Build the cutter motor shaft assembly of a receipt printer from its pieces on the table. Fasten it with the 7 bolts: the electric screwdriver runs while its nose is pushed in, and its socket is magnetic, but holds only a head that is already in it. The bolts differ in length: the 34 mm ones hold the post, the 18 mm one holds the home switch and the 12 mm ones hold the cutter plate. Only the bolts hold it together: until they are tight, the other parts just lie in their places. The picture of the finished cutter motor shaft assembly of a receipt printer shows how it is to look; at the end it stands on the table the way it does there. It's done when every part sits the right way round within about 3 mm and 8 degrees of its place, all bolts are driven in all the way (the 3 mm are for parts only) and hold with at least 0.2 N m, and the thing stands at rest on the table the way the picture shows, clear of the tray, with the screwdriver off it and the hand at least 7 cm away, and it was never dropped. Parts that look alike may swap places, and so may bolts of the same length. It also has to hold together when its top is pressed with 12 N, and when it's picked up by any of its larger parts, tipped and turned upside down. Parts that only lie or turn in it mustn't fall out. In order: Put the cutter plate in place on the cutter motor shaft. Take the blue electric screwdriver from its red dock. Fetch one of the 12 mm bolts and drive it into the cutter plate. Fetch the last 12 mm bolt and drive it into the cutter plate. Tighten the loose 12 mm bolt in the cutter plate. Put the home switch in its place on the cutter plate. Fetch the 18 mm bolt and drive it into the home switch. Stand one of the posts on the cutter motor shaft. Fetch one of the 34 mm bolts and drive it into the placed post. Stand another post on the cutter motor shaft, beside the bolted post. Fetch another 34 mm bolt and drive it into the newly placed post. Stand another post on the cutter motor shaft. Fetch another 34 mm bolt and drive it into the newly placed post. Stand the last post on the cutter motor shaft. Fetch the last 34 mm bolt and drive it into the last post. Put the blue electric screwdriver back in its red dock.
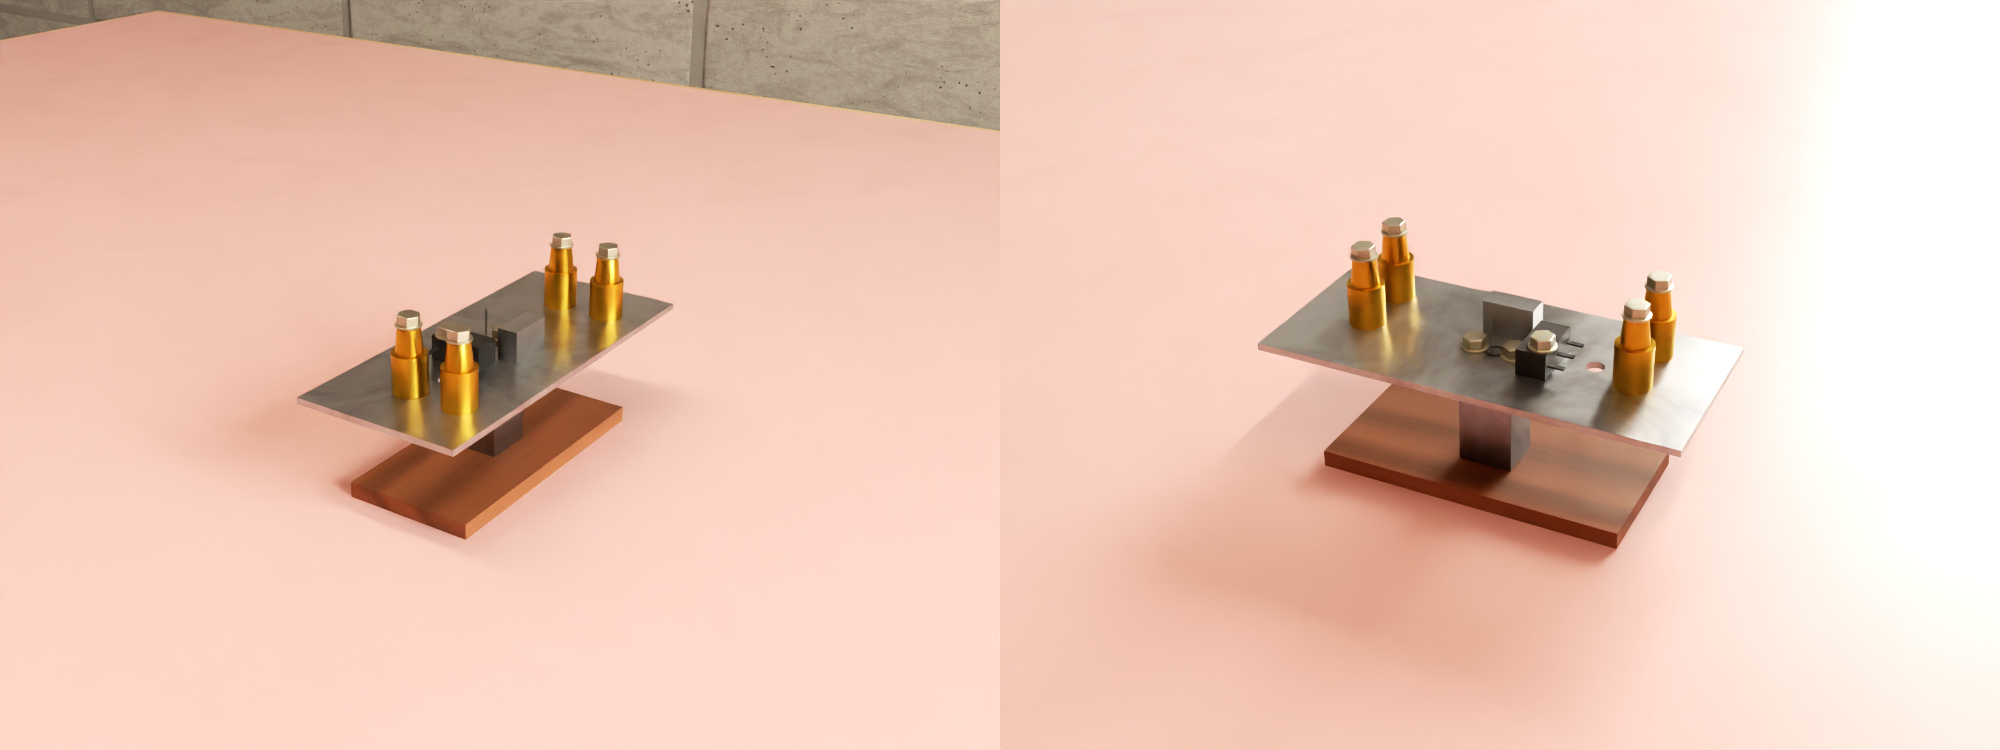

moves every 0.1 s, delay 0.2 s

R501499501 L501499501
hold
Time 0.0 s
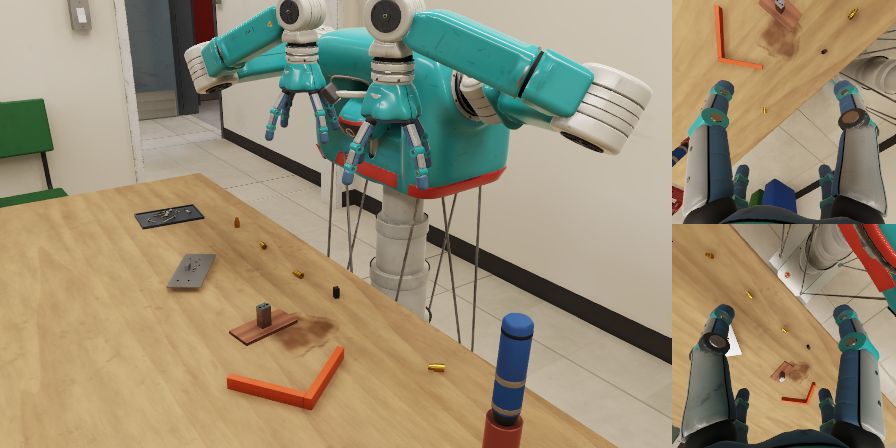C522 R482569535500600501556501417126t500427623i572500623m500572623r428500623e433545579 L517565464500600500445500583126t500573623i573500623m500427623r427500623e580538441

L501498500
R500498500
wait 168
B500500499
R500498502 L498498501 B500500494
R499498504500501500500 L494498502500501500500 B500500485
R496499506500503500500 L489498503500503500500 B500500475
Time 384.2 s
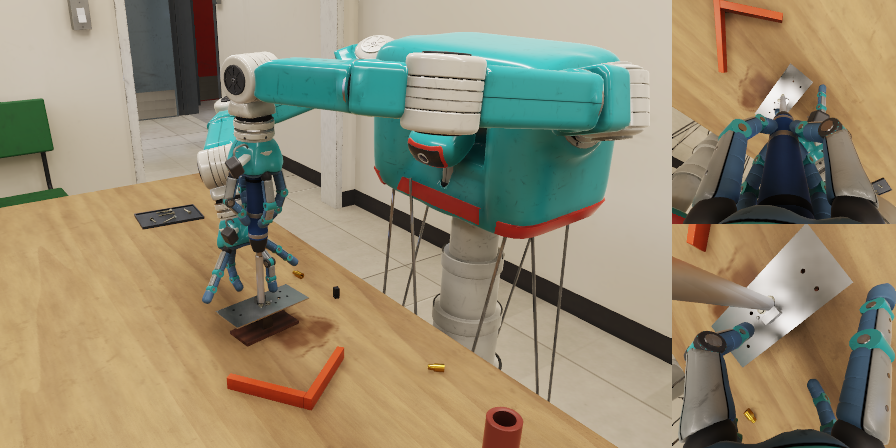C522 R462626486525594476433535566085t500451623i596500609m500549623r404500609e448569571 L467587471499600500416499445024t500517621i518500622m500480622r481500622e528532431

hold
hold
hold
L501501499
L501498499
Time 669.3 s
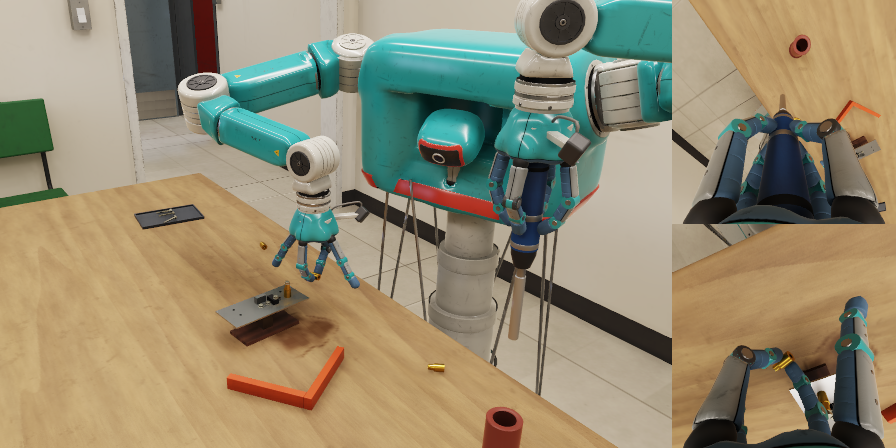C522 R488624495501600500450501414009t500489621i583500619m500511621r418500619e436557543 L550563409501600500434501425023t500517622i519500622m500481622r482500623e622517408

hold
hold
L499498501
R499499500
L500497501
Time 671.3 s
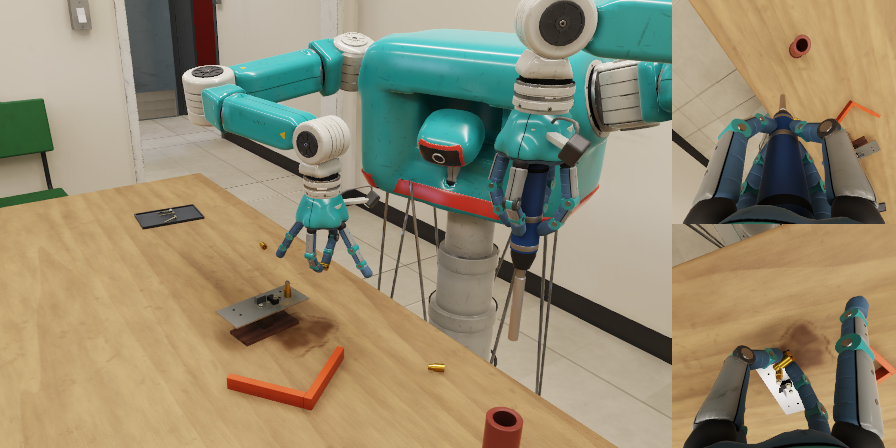C522 R492613479501600501455501411009t500489621i583500619m500511621r418500619e440551532 L550563409501600500434501425023t500517622i519500622m500481622r482500623e622517408

R515501454499495501500
R514509457499496501500
R513516461499496500500
R509523473499497500500
R505527485e518512491
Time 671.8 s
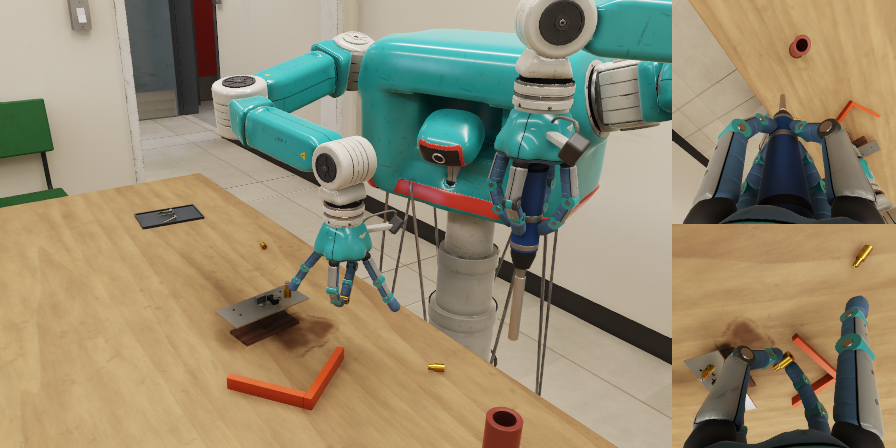C522 R500615453500600501463501407009t500489621i583500619m500511621r418500619e457553513 L550563409501600500434501425023t500517622i519500622m500481622r482500623e622517408

R502523494
R500514498
R500507501
hold
R501499501
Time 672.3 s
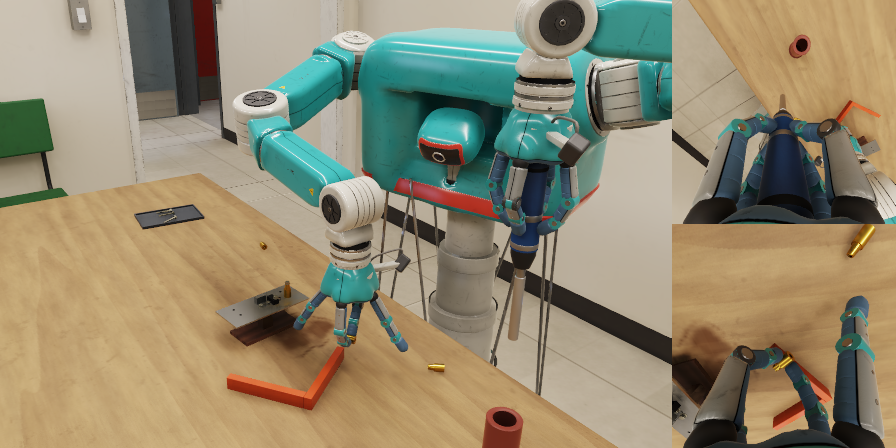C522 R502627447500600501465501406009t500489621i584500618m500511621r418500619e466559508 L550563409501600500434501425023t500517622i519500622m500481622r482500623e622516408

L501497501
hold
hold
hold
hold
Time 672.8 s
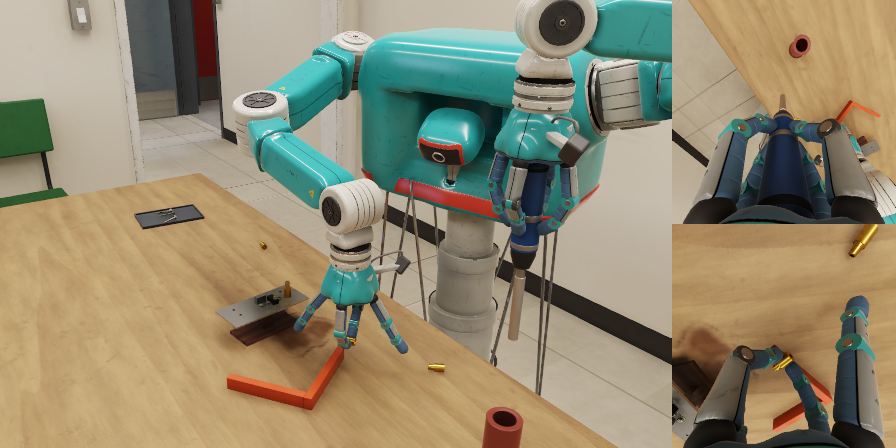C522 R502627447500600500465500406009t500489621i584500618m500511621r418500619e466559508 L550563409501600500434501425023t500517622i519500622m500481622r482500623e622516408

hold
hold
hold
hold
hold
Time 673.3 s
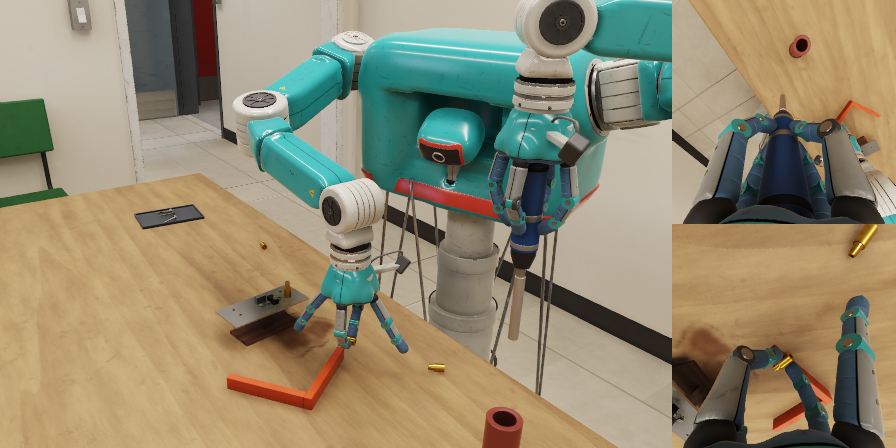C522 R502627447500600500465500406009t500489621i584500618m500511621r418500619e466559508 L550563409501600500434501425023t500517622i519500622m500481622r482500623e622516408

hold
hold
hold
hold
hold
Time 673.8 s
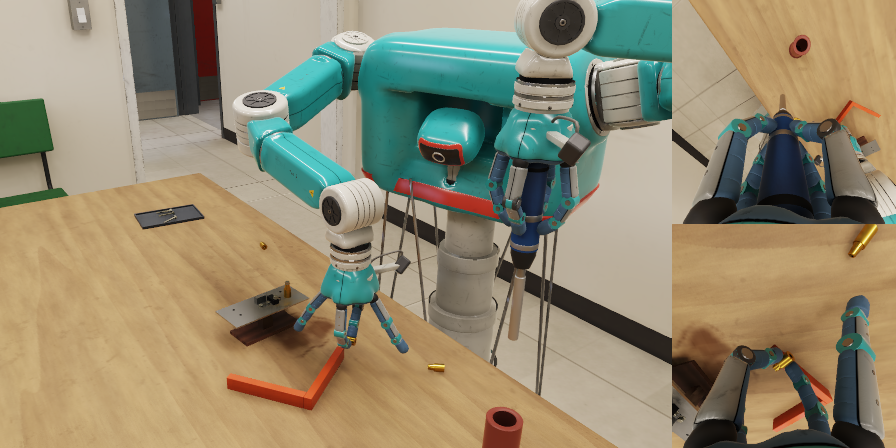C522 R502627447500600500465500406009t500489621i584500618m500511621r418500619e466559508 L550563409501600500434501425023t500517622i519500622m500481622r482500623e622516408

hold
hold
hold
hold
hold
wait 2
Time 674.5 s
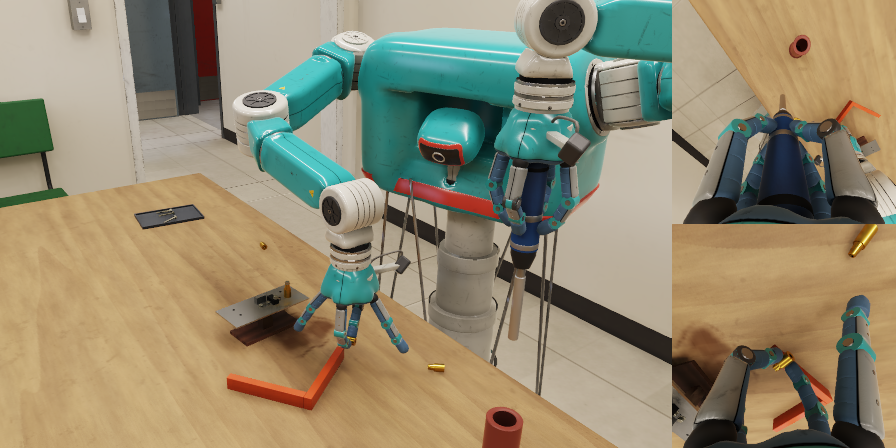C522 R502627447500600500465500407009t500489621i584500618m500511621r418500619e466559508 L550563409501600500434501425023t500517622i519500622m500481622r482500623e622516408

R500501500
R499507499501500500500
R499511499
R500508500
R500505501
R500504501
R500504501
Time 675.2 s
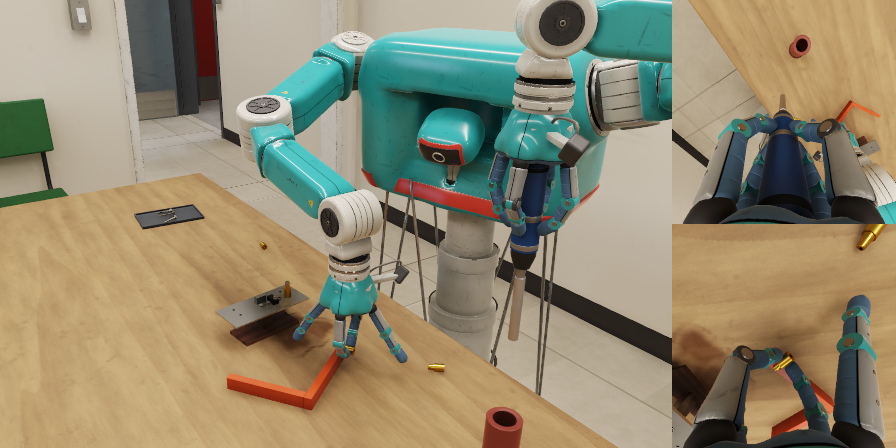C522 R502631446500600501465501407009t500489621i584500618m500511621r418500619e468561508 L550563409501600500434501425023t500517622i519500622m500481622r482500623e622516408

R499502502
R498500502
R499499501
R501499500
R503499499
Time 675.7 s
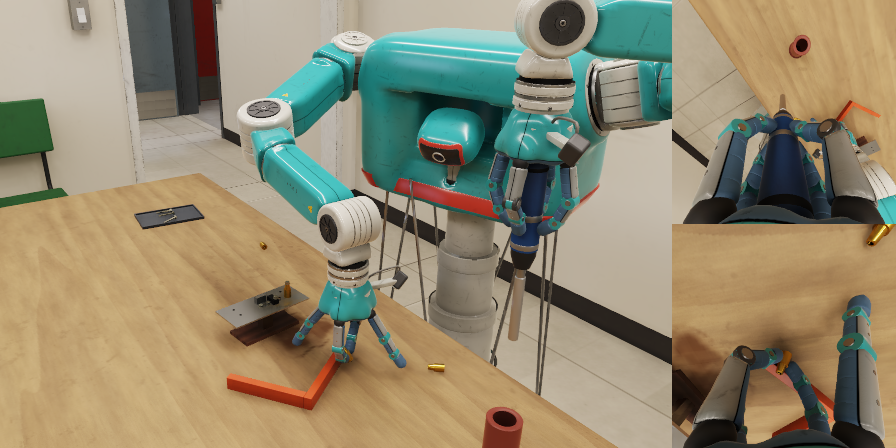C522 R501633447500600501465501406009t500489621i585500618m500511621r418500619e468563508 L550563409501600500434501425023t500517622i519500622m500481622r482500623e622516408

R504499499
R504500499
R503501500
R502501500
R502500500t500501499i501500499m500498499
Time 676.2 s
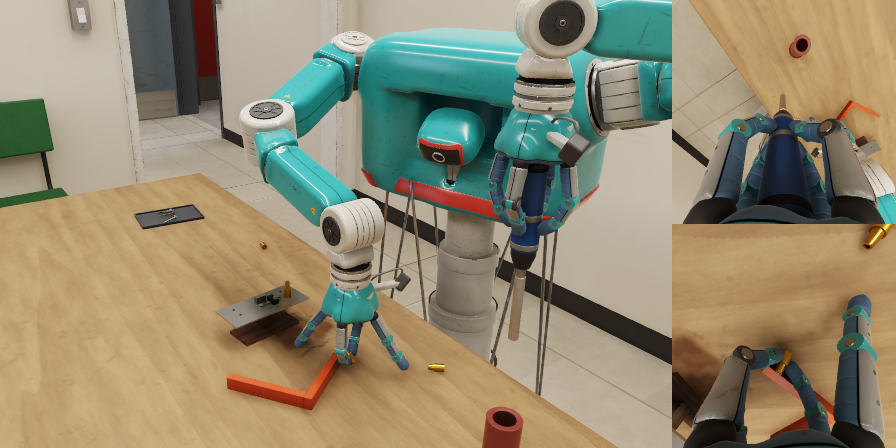C522 R502634446500600501465501407009t500489621i585500618m500511621r418500619e469563508 L550563409501600500434501425023t500517622i519500622m500481622r482500623e622516408

Rt500501500i501500500m500500501
Rt500499500m500502500
Rt500497500i501500499m500503500
hold
Ri499500501m500502500
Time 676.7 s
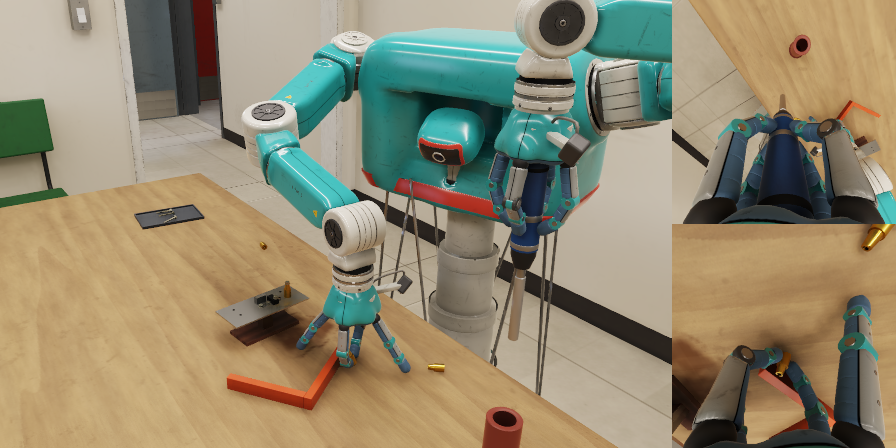C522 R503635446500600501465501407010t500489621i584500618m500512622r418500619e470564508 L550563409501600500434501425023t500517622i519500622m500481622r482500623e622516408

Rt500497501i504500497m500503501r494500496
Rt500497501i508500494m500503501r491500494
Rt500496502i508500493m500504502r491500494
Ri508500494r492500494
Rr495500496
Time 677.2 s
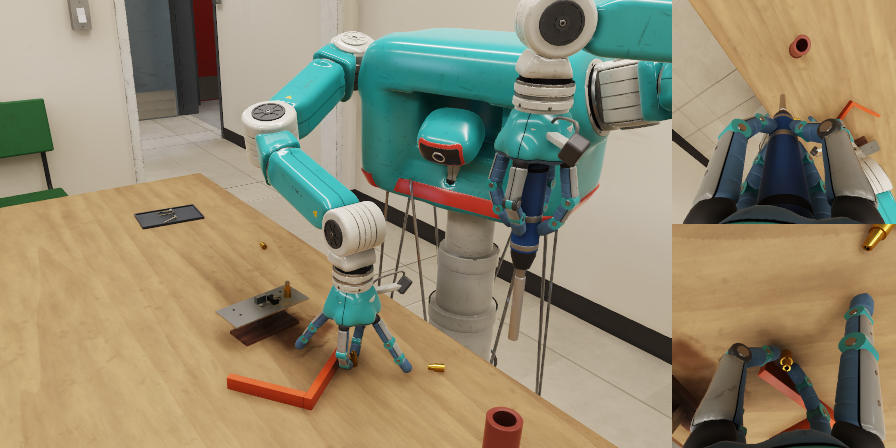C522 R503635446500600501465501407018t500484622i586500617m500515622r414500617e470564508 L550563409501600500434501425023t500517622i519500622m500481622r482500623e622516408

Ri504500497r496500497
Ri503500497m500501500r497500497
Ri503500497
Ri503500497r497500497
Ri502500498r498500498
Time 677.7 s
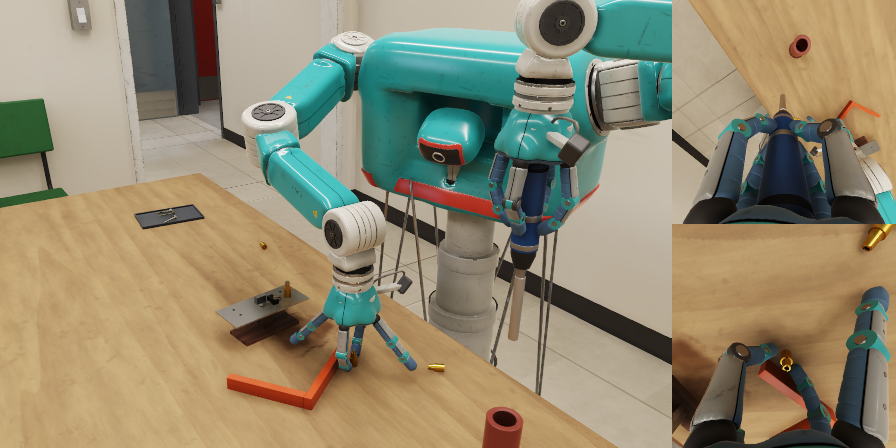C522 R503635446500600501465501407023t500482623i593500611m500518623r406500611e470564508 L550563409501600500434501425023t500517622i519500622m500481622r482500623e622516408

Rr498500498
hold
Ri504500496r498500498
Rr498500498
Rr498500498
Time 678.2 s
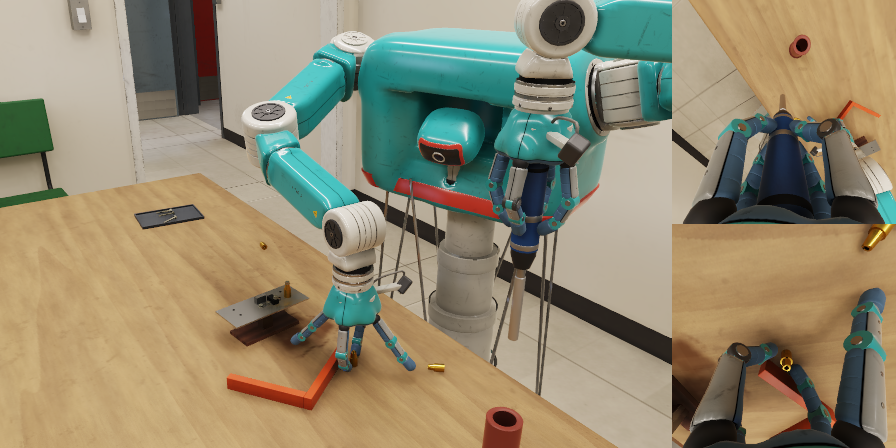C522 R503635446500600501465501407024t500482623i592500612m500519623r408500612e470564508 L550563409501600500434501425023t500517622i519500622m500481622r482500623e622516408

Rr498500498
hold
hold
Rr496500497
hold
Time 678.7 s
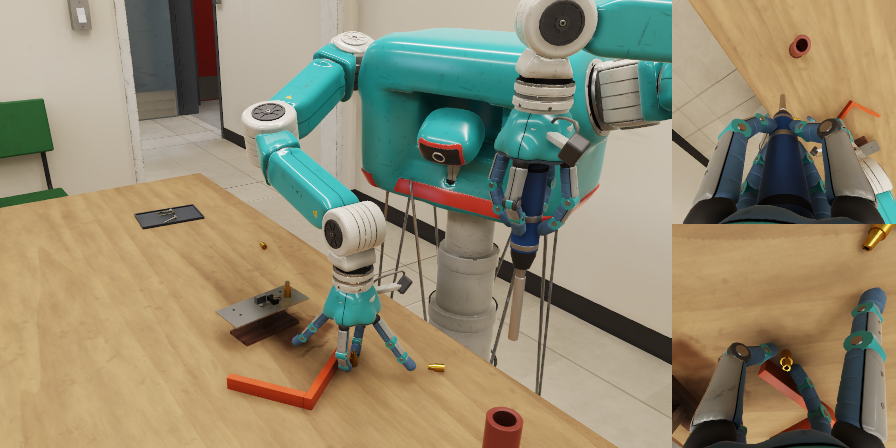C522 R503635446500600501465501407024t500482623i592500612m500519623r410500614e470564508 L550563409501600500434501425023t500517622i519500622m500481622r482500623e622516408

hold
Rr497500497
R502498500r497500497
R503497500r497500497
Rr498500498
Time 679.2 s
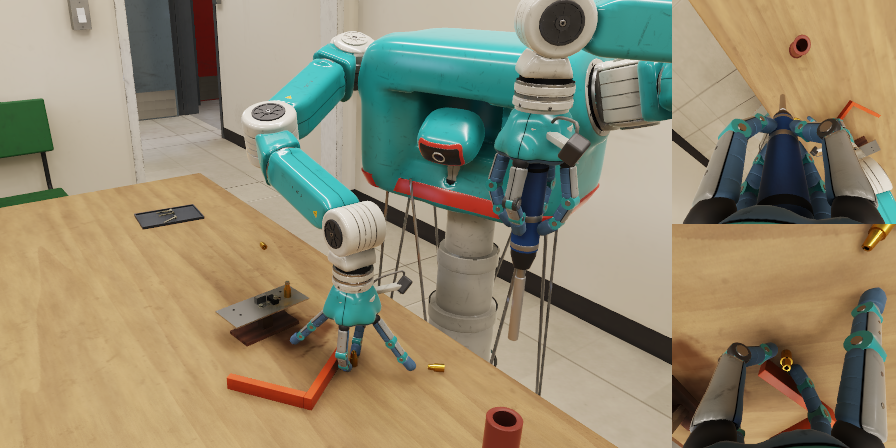C522 R503635446500600501465501407024t500482623i592500612m500519623r407500611e470564508 L550563409501600500434501425023t500517622i519500622m500481622r482500623e622516408

R502498500
Rt500503500m500498500r496500497
Rt500505500m500495500
hold
Rt500501499m500499499
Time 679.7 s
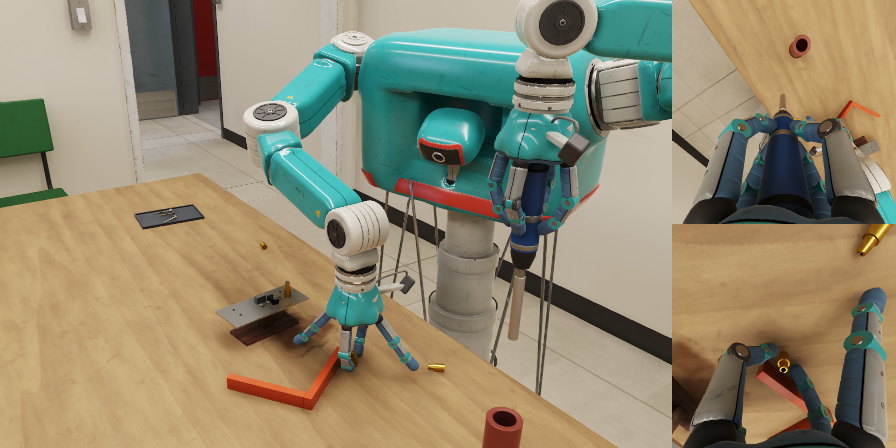C522 R504635445500600501465501406023t500482623i592500612m500518623r408500612e471564507 L550563409501600500434501425023t500517622i519500622m500481622r482500623e622516408

Rt500505498i503500498m500493497r499500499
Rt500506498i500500499m500493497r502500502
Ri498500502r504500503
Ri496500503r504500503
Ri495500504m500495498r504500503
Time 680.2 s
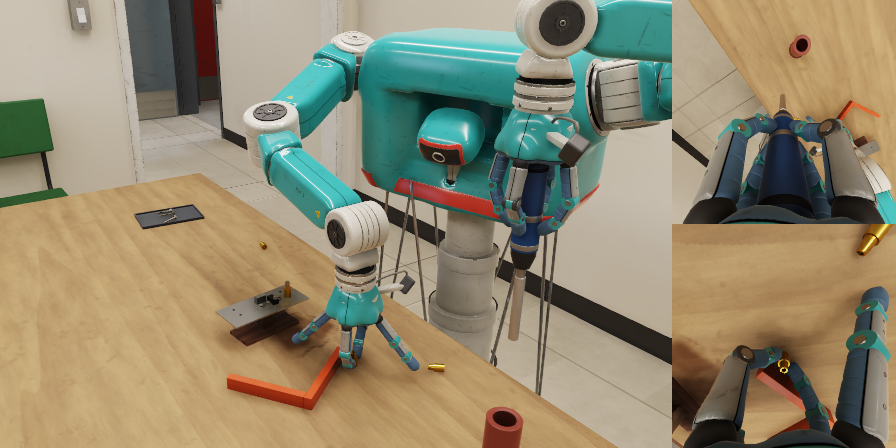C522 R504635445500600501465501406010t500489622i593500611m500512621r406500611e471564507 L550563409501600500434501425023t500517622i519500622m500481622r482500623e622516408

Rr505500503
Ri496500503r505500504
Rt500504498i497500502r505500503
Rr504500503
Rr501500500
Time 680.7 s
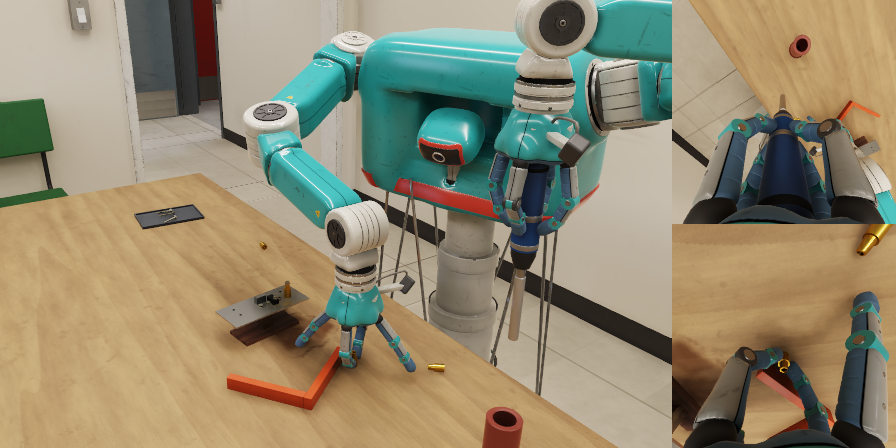C522 R504635445500600501465501407009t500489622i588500616m500511622r413500616e471564507 L550563409501600500434501425023t500517622i519500622m500481622r482500623e622516408

Ri498500501r501500501
hold
Ri498500501r502500501
Ri498500501r498500499
Ri498500501
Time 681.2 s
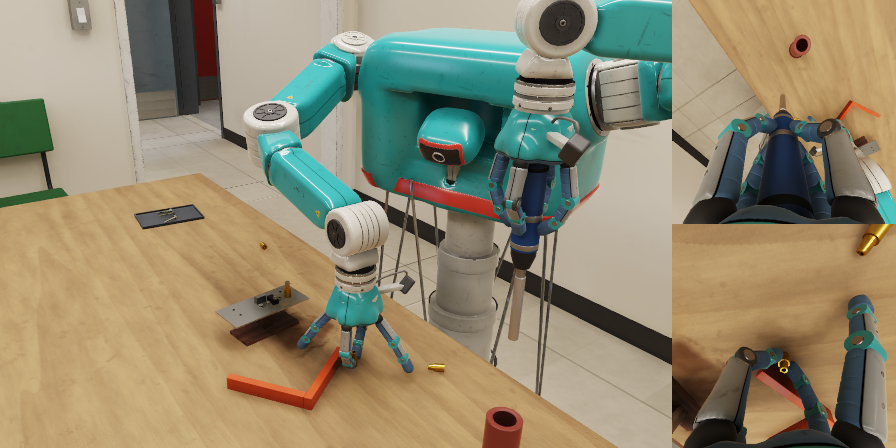C522 R504635445500600501465501407009t500489622i584500618m500512622r415500618e471564507 L550563409501600500434501425023t500517622i519500622m500481622r482500623e622516408

Ri498500501r499500499
Rr499500499
hold
Rr501500500
Rr502500501
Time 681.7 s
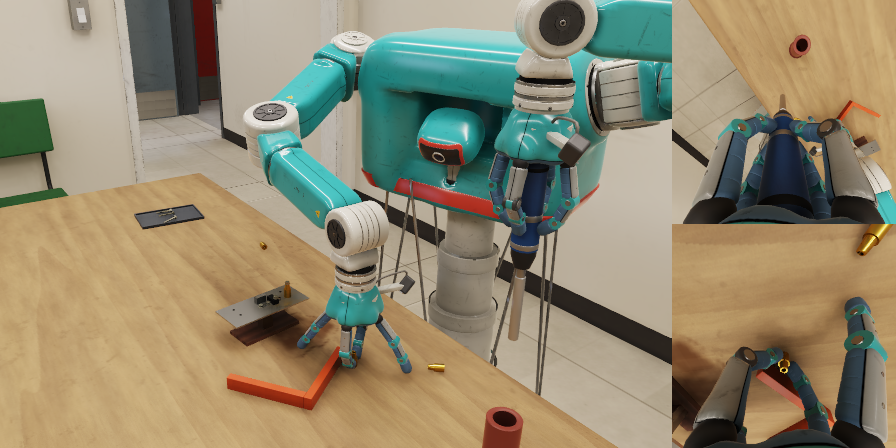C522 R504635445500600501465501407009t500489622i582500619m500512622r415500617e471564507 L550563409501600500434501425023t500517622i519500622m500481622r482500623e622516408

Rr503500502
Rr503500502
hold
hold
hold
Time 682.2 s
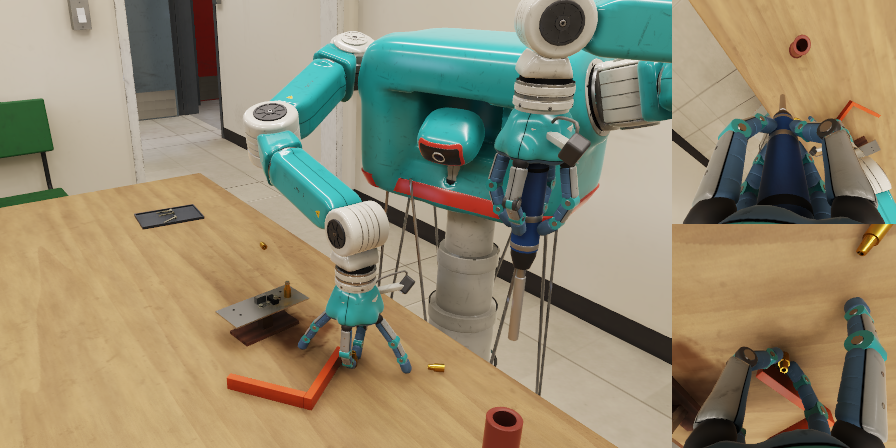C522 R504635445500600501465501406009t500489622i582500619m500512622r417500618e471564507 L550563409501600500434501425023t500517622i519500622m500481622r482500623e622516408

hold
hold
hold
hold
hold
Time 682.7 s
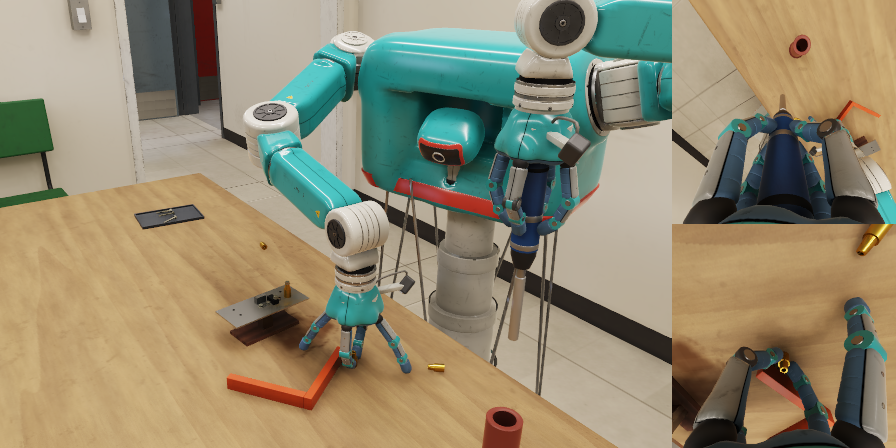C522 R504635445500600501465501406009t500489622i582500619m500512622r418500619e471564507 L550563409501600500434501425023t500517622i519500622m500481622r482500623e622516408

hold
hold
hold
hold
hold
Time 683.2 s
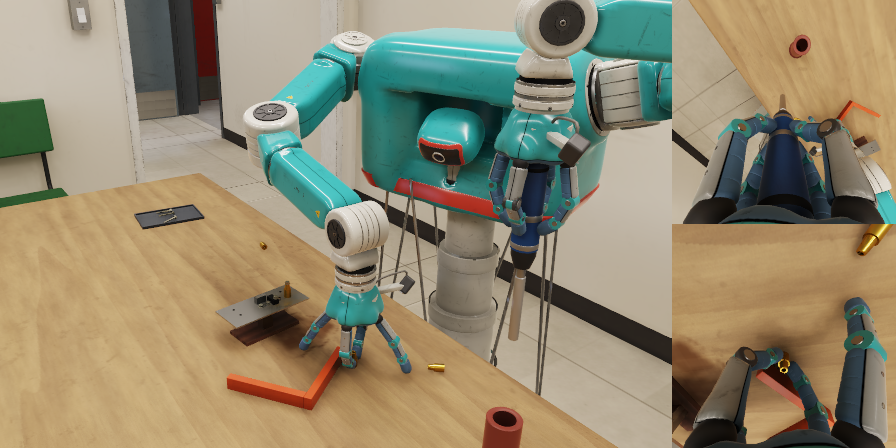C522 R504635445500600501465501406009t500489622i582500619m500512622r418500619e471564507 L550563409501600500434501425023t500517622i519500622m500481622r482500623e622516408

hold
hold
hold
hold
hold
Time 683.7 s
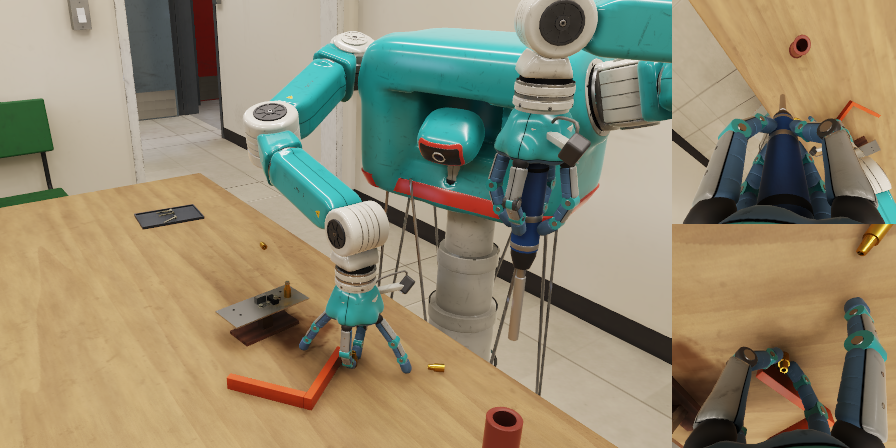C522 R504635445500600501465501406009t500489622i582500619m500512622r418500619e471564507 L550563409501600500434501425023t500517622i519500622m500481622r482500623e622516408

hold
hold
R500497501 L501498501
R500491500 L501504501
R500482500 L501512501
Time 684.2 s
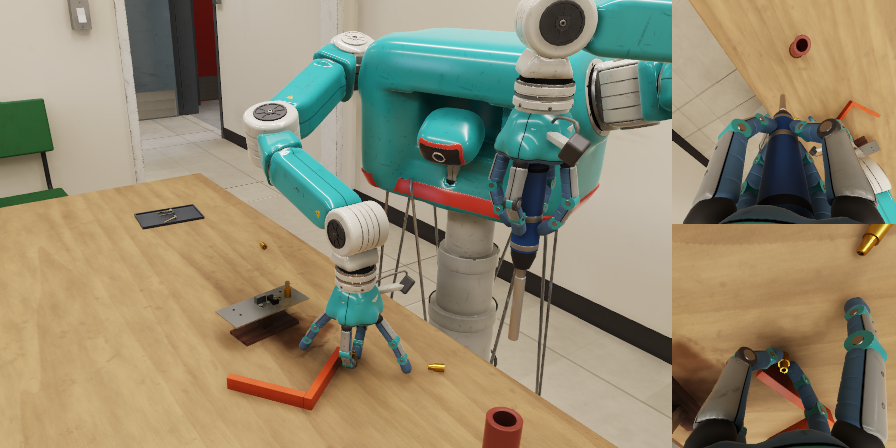C522 R504635445500600501465501406009t500489622i582500619m500512622r418500619e471564507 L550563409501600500434501425023t500517622i519500622m500481622r482500623e622516408

R500471502 L501524501
R498462505500501500500 L500534502500500501500
R491460513500503499500e478477507 L500541502
R483464522500505500500 L500543501500500501500
R476475530500507500500 L500539501
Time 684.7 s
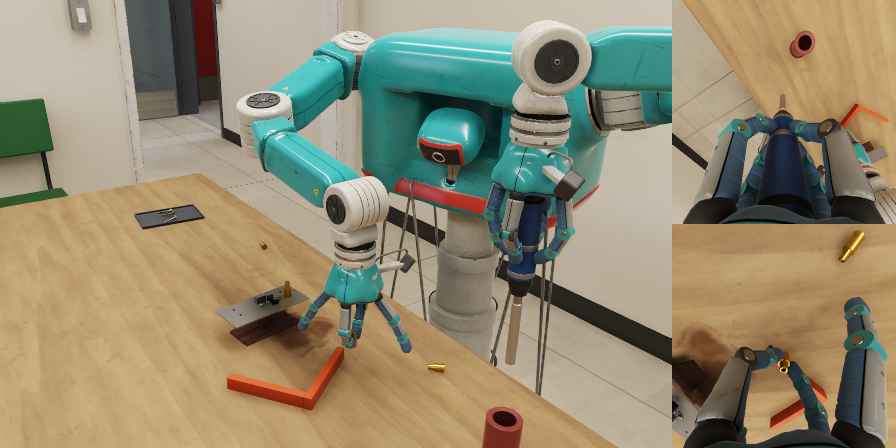C522 R503624446500600501464501407009t500489622i582500619m500512622r418500619e467558508 L550574409500600500434501425023t500517622i519500622m500481622r482500623e623521407

R472486536500509500500 L501534501499500501500
R470494539501509500500 L501526501
R469498538501509500500 L501518501
R470499537500509500500 L501510501
R470500537500509500500 L501504501
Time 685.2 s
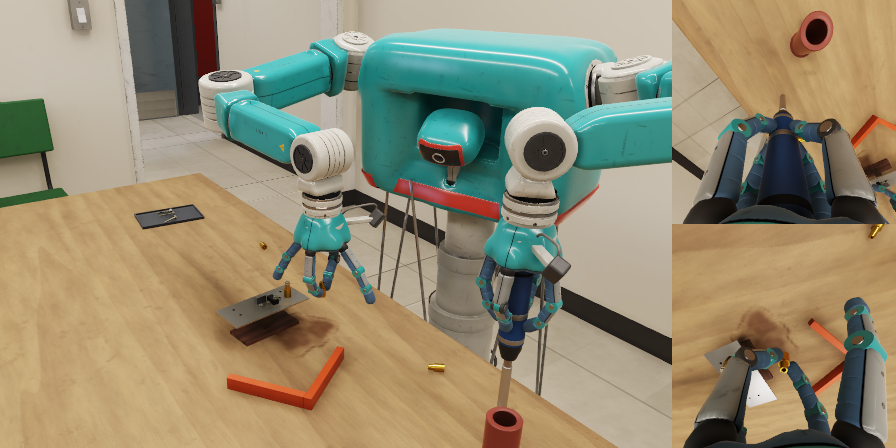C522 R490613462500600501452501412009t500489622i582500619m500512622r418500619e449552521 L550596409499600500434499425023t500517622i519500622m500481622r482500623e622530405

R474501532501507500500e480496533 L501501501
R479503525501506500500 L501500501
R487504516500504500500
R494505509500502500500
R498503503
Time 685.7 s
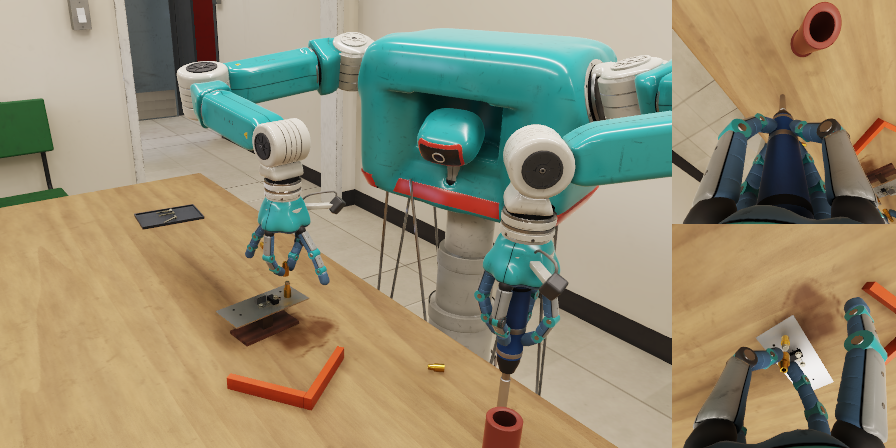C522 R475614480501600501439501421009t500489622i582500619m500512622r418500619e436551540 L550599409499600500434499425023t500517622i519500622m500481622r482500623e622532405

hold
hold
hold
hold
hold
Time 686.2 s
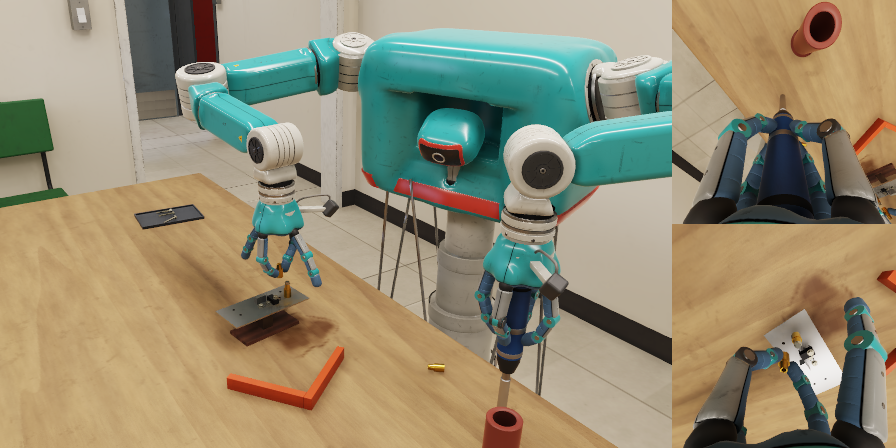C522 R473616482501600501438501422009t500489622i582500619m500512622r418500619e435552543 L550599409499600500434499425023t500517622i519500622m500481622r482500623e622532405

hold
hold
hold
hold
hold
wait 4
